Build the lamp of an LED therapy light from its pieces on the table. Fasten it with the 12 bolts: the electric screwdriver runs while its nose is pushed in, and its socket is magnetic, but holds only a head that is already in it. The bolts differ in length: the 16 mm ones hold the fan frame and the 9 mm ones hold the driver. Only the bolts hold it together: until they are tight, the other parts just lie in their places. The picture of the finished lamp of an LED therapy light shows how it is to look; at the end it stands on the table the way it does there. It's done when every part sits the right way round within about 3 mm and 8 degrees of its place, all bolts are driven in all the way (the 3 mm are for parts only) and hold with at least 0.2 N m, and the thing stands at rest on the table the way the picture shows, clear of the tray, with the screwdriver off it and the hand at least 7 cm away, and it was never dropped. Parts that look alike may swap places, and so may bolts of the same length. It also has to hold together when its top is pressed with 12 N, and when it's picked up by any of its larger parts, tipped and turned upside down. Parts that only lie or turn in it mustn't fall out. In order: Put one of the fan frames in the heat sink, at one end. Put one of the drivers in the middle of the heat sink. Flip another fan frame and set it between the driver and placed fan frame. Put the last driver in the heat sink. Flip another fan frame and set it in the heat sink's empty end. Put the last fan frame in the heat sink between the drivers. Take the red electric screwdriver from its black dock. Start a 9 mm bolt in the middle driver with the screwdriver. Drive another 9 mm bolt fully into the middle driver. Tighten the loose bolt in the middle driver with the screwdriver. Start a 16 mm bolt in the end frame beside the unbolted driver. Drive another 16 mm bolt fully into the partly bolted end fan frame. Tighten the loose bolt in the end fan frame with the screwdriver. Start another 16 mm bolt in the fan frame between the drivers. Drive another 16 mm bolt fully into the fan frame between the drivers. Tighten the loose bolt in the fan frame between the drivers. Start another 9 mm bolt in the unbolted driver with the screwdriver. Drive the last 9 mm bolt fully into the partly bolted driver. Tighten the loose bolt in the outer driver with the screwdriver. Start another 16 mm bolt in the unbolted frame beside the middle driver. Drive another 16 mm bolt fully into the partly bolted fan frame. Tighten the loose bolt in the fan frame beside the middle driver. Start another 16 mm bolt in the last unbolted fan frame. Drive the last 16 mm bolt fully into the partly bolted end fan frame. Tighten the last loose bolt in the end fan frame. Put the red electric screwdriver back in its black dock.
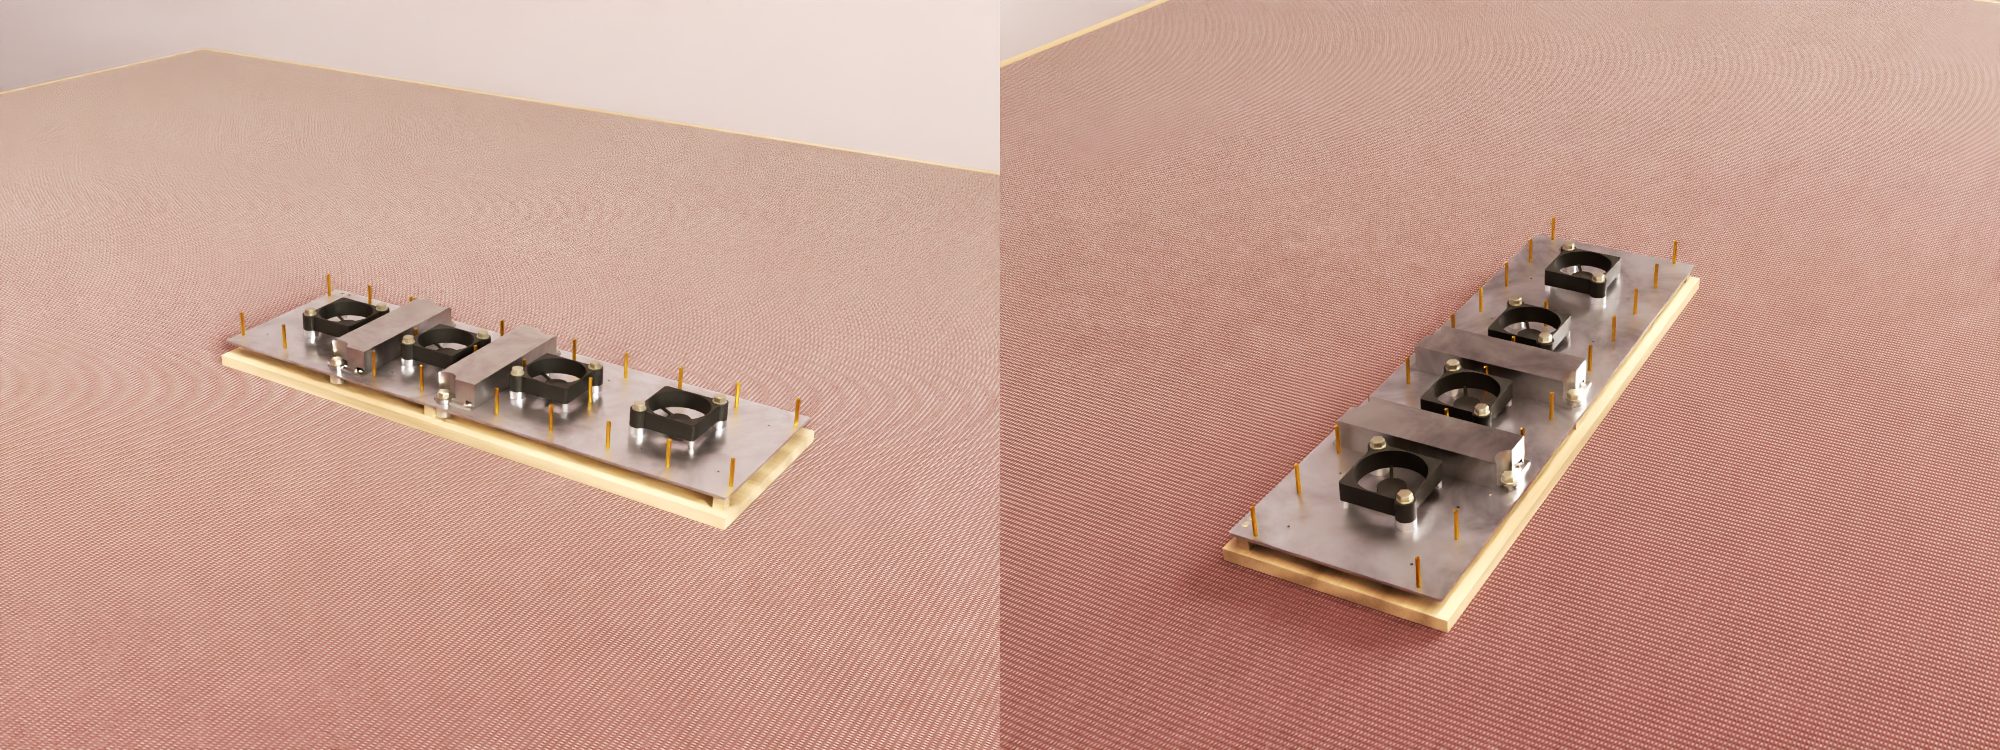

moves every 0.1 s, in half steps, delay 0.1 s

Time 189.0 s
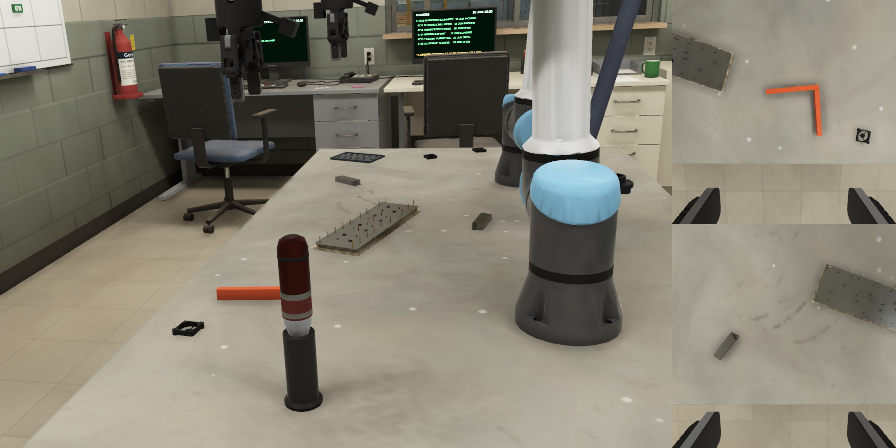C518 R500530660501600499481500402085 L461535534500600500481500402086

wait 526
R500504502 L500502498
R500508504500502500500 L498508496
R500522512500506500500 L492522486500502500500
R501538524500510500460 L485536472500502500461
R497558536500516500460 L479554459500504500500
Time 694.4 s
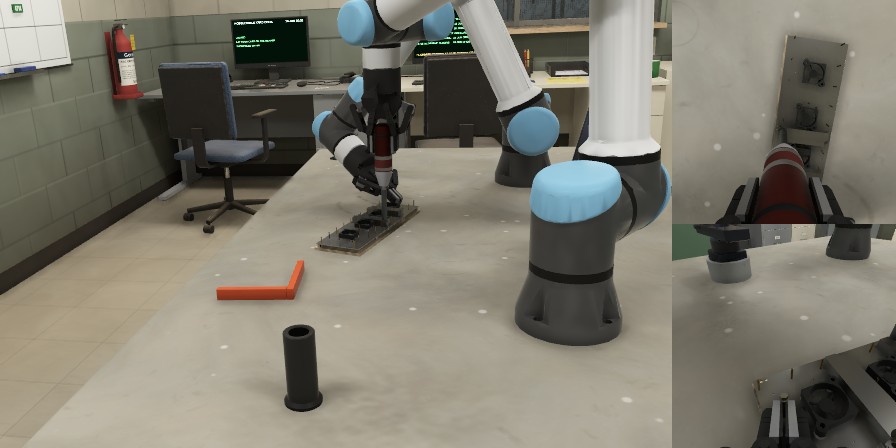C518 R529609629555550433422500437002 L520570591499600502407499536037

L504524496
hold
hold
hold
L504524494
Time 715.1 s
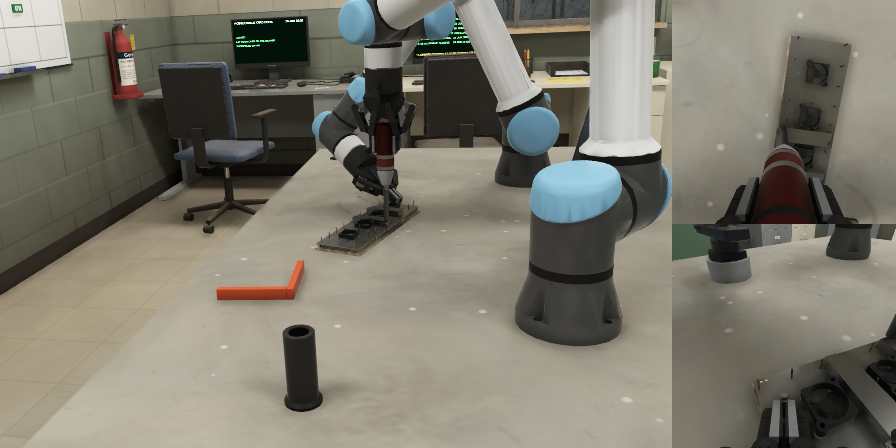C518 R529609629555550433422500437002 L521570591500600501407499536036

hold
hold
hold
hold
hold
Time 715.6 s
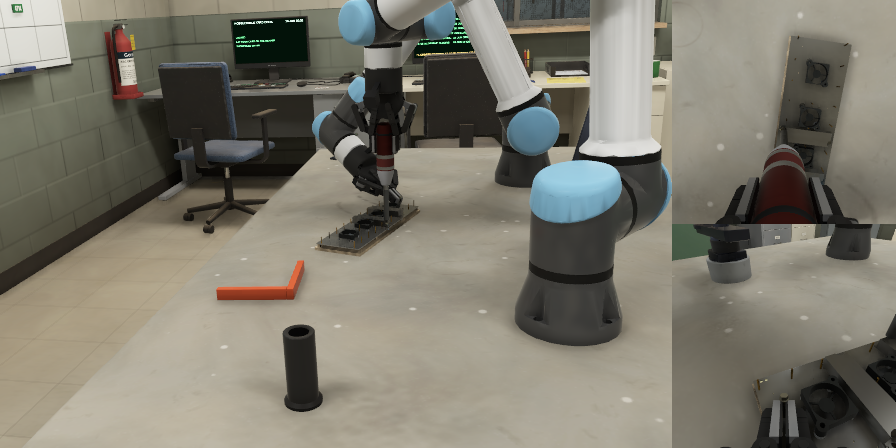C518 R529609629555550433422500437002 L521570591500600501407499536036

hold
L500508498
L502512498
L502514498
L502516498
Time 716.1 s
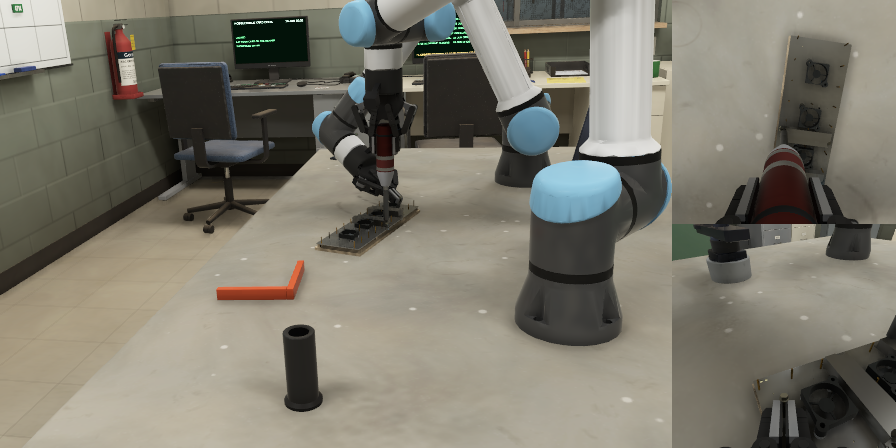C518 R529609629555550433422500437002 L521571591499600501407499536036

L502520498
L504526496
L504530496
L502534496
hold
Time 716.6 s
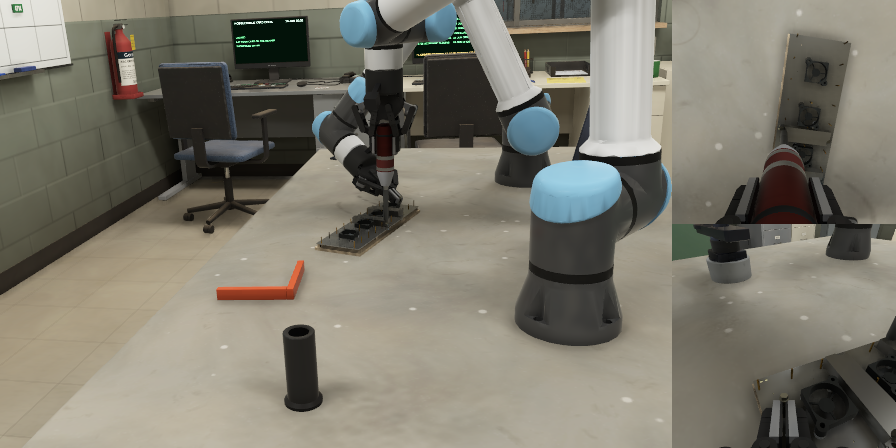C518 R529609629555550433422500437002 L521571591499600502407498536036

L502536496
L504534496
L504532492
L504532498
hold
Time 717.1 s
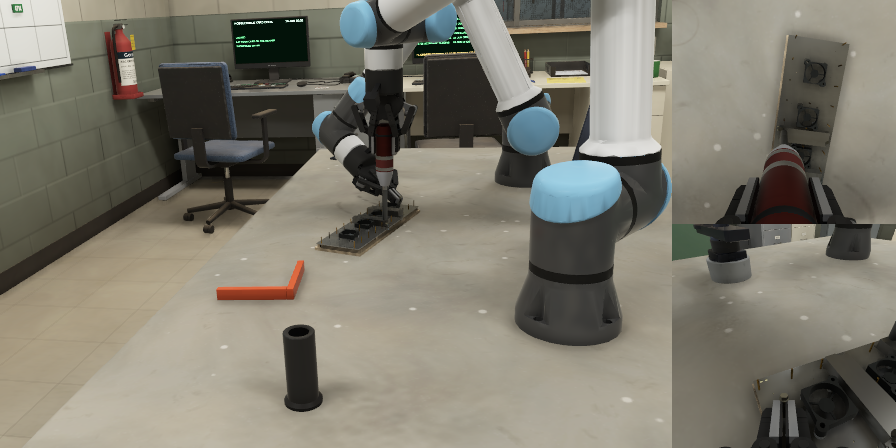C518 R529609629555550433422500437002 L521571591499600503407498536036

hold
hold
hold
hold
hold
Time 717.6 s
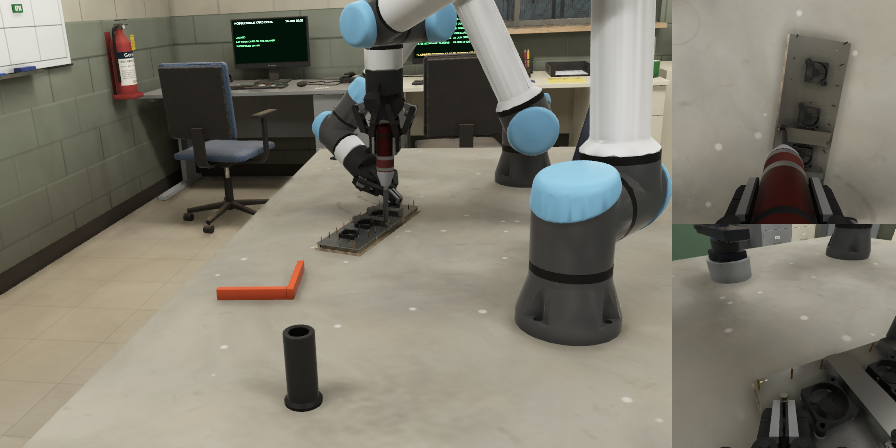C518 R529609629555550433422500437002 L521571591499600502407498536036

hold
hold
hold
hold
hold
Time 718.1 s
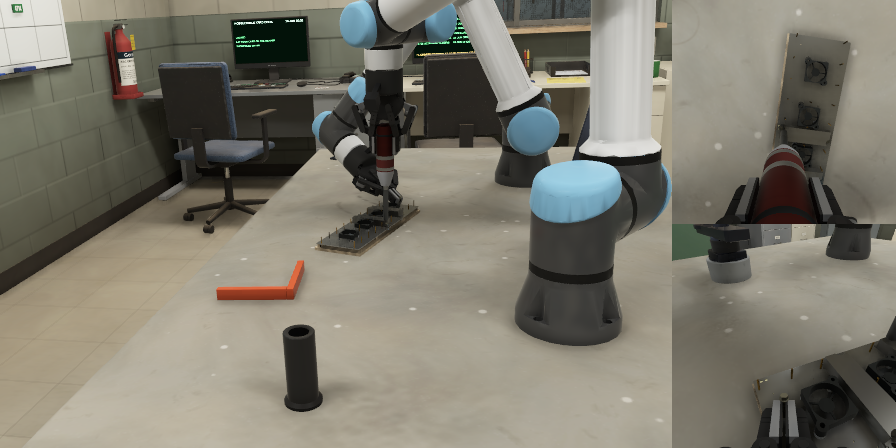C518 R529609629555550433422500437002 L521571591499600502407498536037

hold
hold
hold
hold
hold
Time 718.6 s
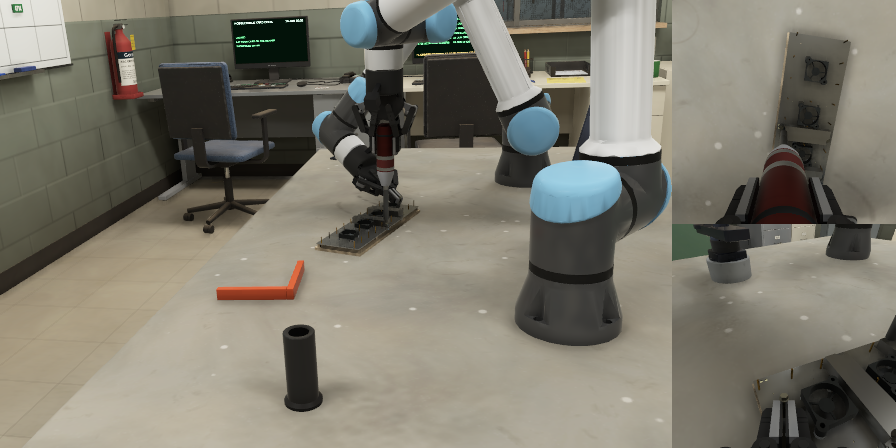C518 R529609629555550433422500437002 L521571591500600501407499536037

hold
hold
hold
hold
hold
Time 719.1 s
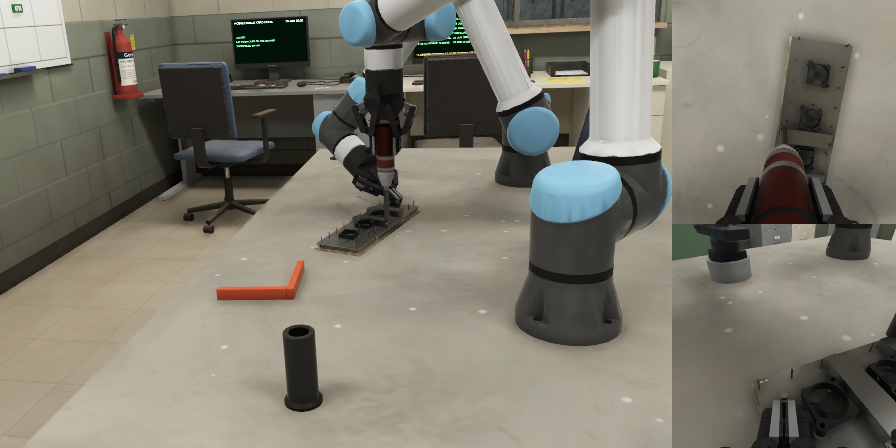C518 R529609629555550433422500437002 L521571591499600501407498536037

hold
hold
hold
hold
hold
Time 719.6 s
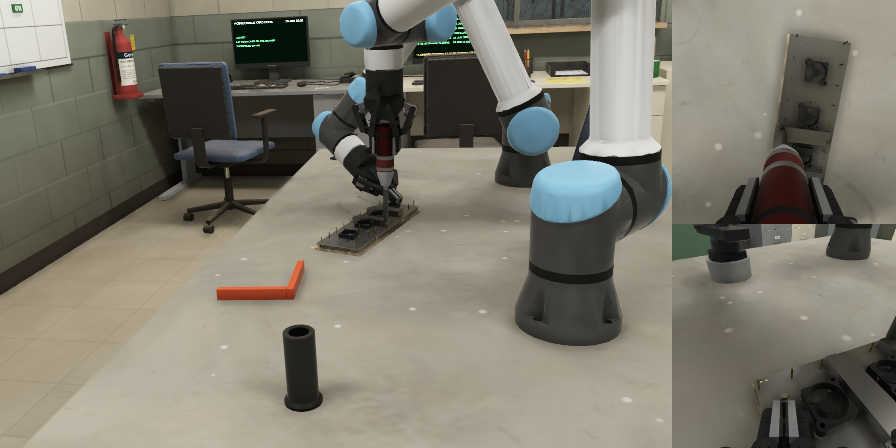C518 R529609629555550433422500437002 L521571591499600502407498536037

L504530496
L502528496
L502522498
L504516496
L502510498
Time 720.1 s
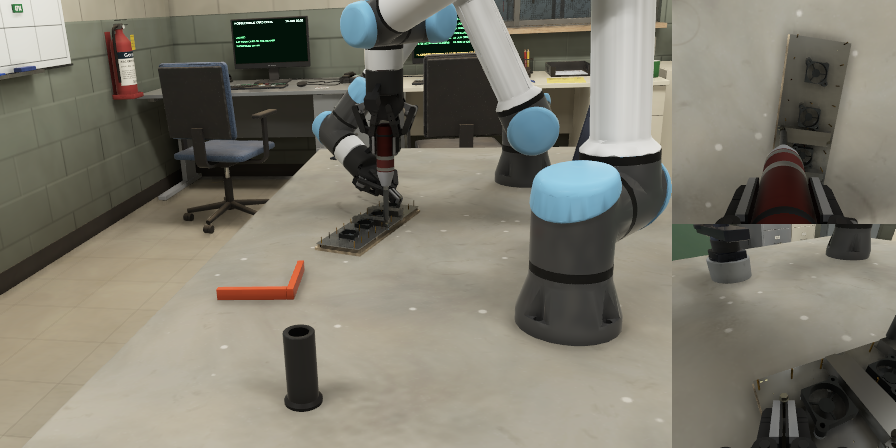C518 R529609629555550433422500437002 L521571591499600502407498536037

L504506500
L504504500
L502502500
hold
hold
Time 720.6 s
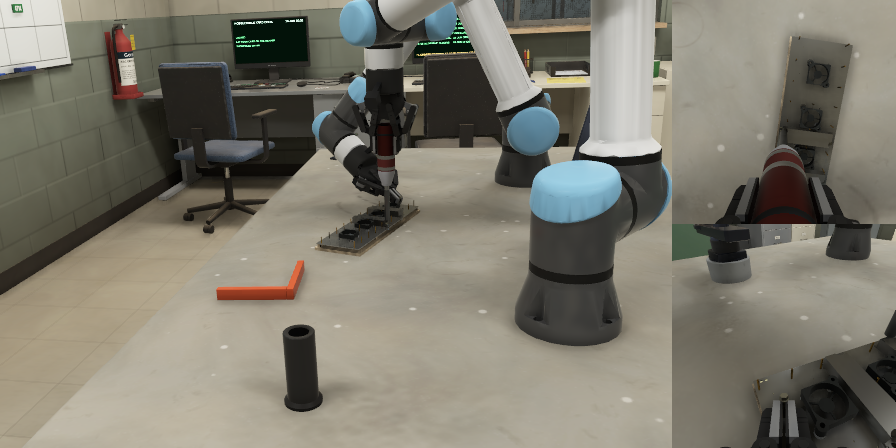C518 R529609629555550433422500437002 L521571591499600501407499536037

hold
hold
hold
hold
hold
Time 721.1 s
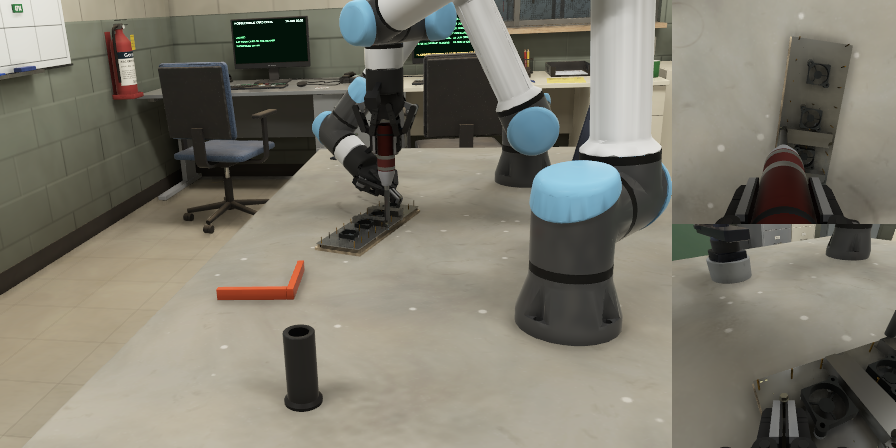C518 R529609629555550433422500437002 L521571591499600501407499536037

hold
hold
hold
hold
hold
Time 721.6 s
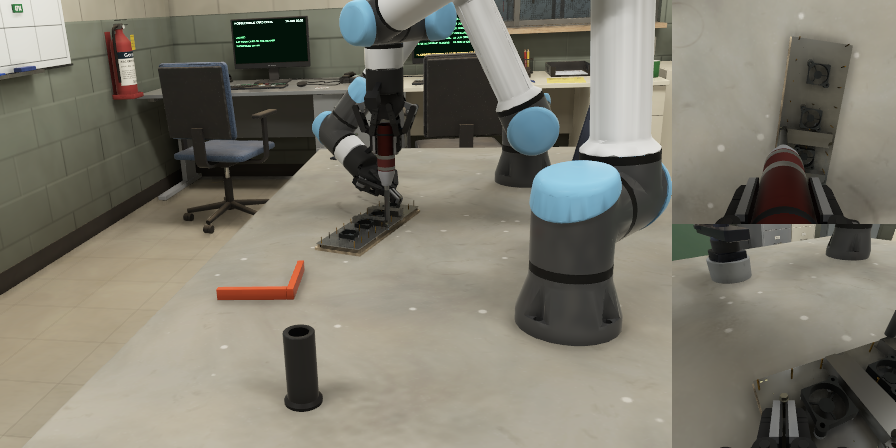C518 R529609629555550433422500437002 L521571591499600501407499536037

hold
hold
hold
hold
hold
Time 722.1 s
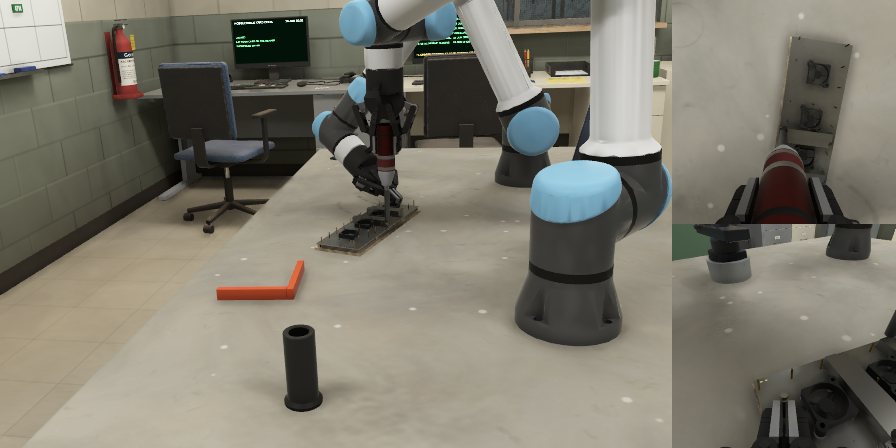C518 R529609629555550433422500437002 L521571591499600501407499536037

hold
hold
hold
hold
hold
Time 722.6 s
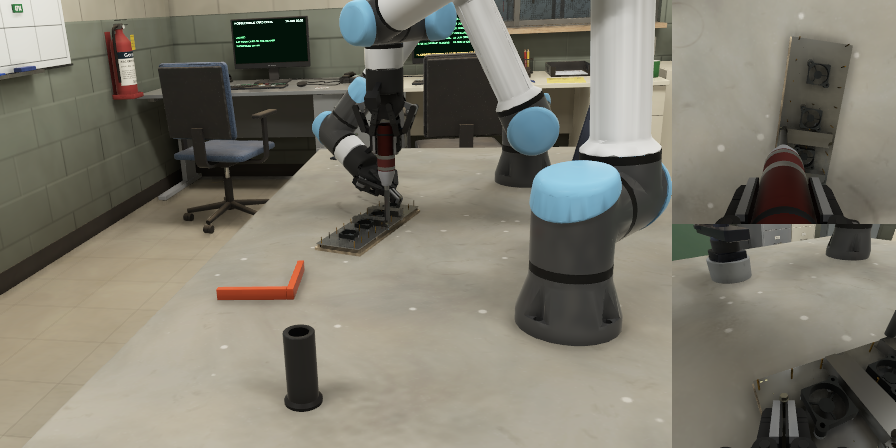C518 R529609629555550433422500437002 L521571591499600501407499536037

hold
hold
hold
hold
hold
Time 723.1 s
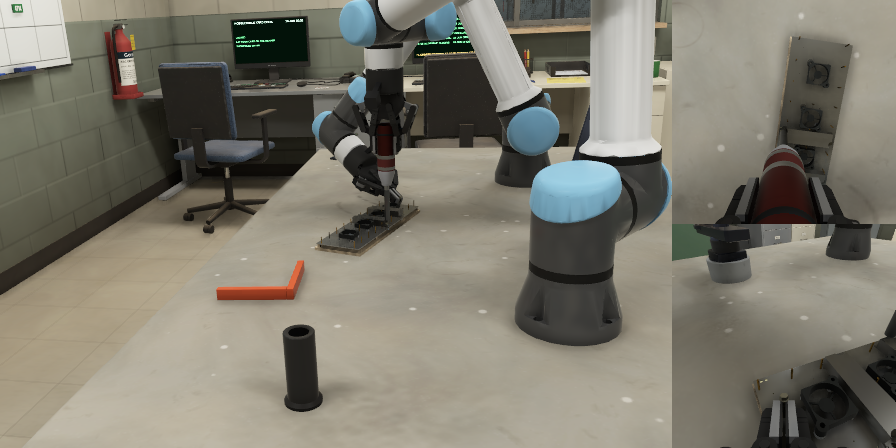C518 R529609629555550433422500437002 L521571591499600501407499536037

hold
hold
hold
hold
hold
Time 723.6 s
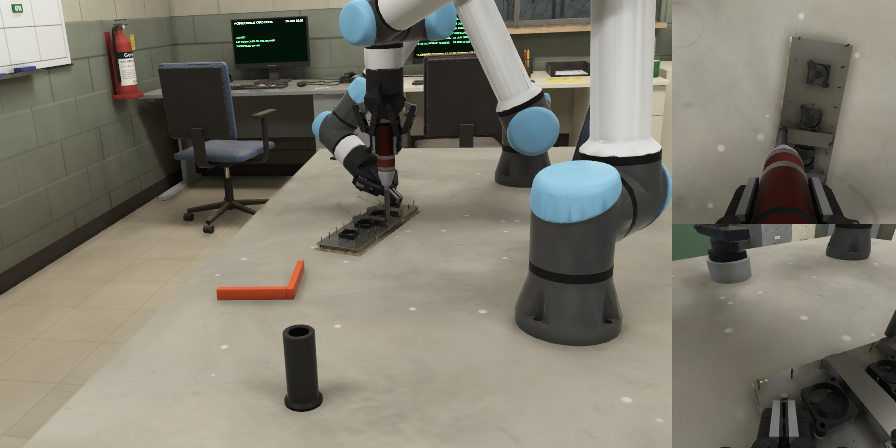C518 R529609629555550433422500437002 L521571591499600501407499536037

hold
hold
hold
hold
hold
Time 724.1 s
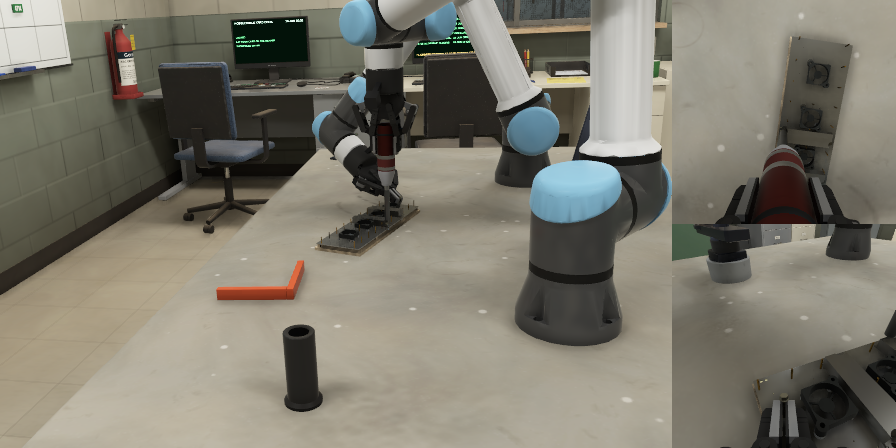C518 R529609629555550433422500437002 L521571591499600501407499536037

hold
hold
hold
hold
hold
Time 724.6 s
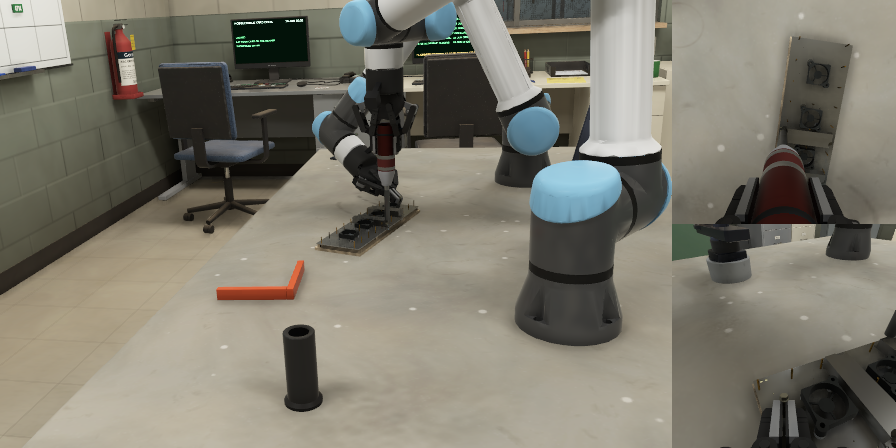C518 R529609629555550433422500437002 L521571591499600501407499536037

hold
hold
hold
hold
hold
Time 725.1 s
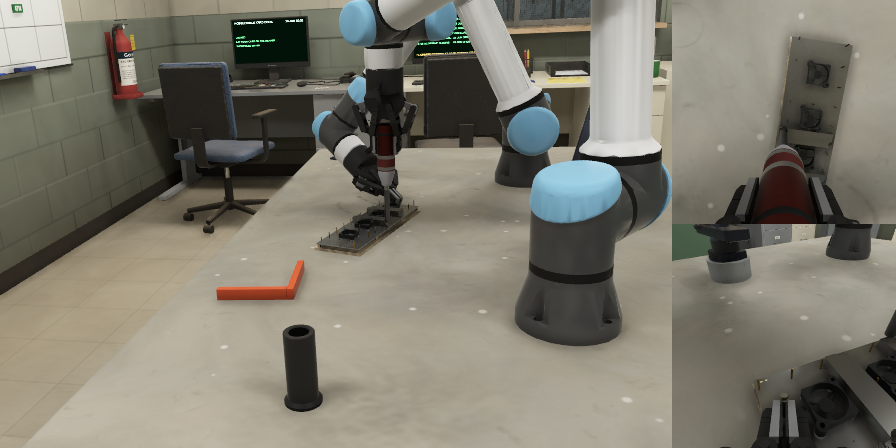C518 R529609629555550433422500437002 L521571591499600501407499536037

hold
hold
hold
hold
hold
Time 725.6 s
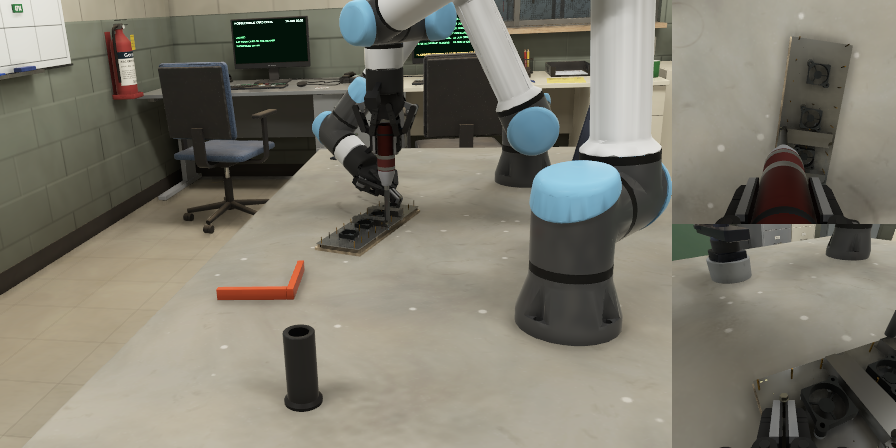C518 R529609629555550433422500437002 L521571591499600501407499536037

hold
hold
hold
hold
hold
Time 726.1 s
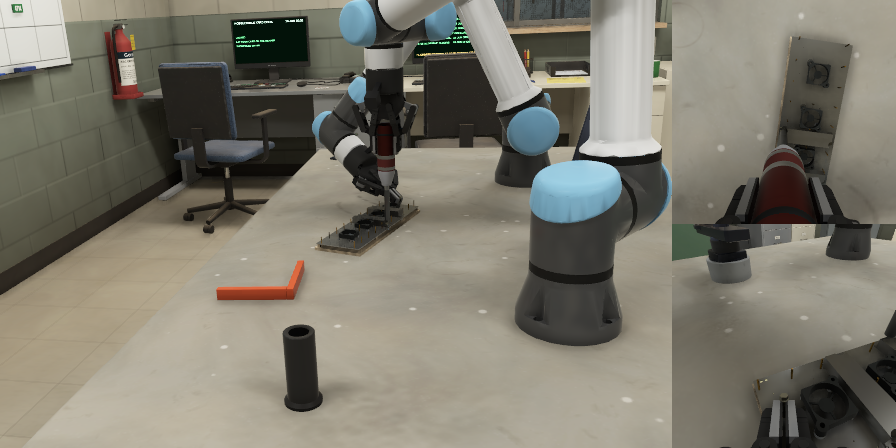C518 R529609629555550433422500437002 L521571591499600501407499536037

hold
hold
hold
hold
hold
